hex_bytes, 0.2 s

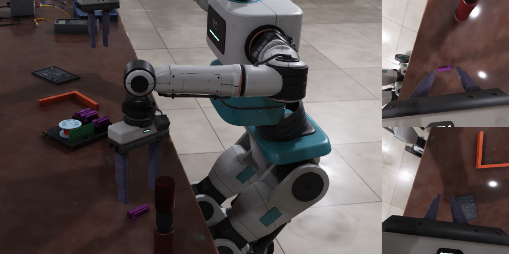R -282 631 2006, -1 100 1, -88 0 -47, 32. L -87 693 1164, 0 100 0, -72 0 -70, 72. Base. Camera 758, 2 42 91, 100 -4 0

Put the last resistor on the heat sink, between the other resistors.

800800800800800800BFA7FB80281680080080070D800800800
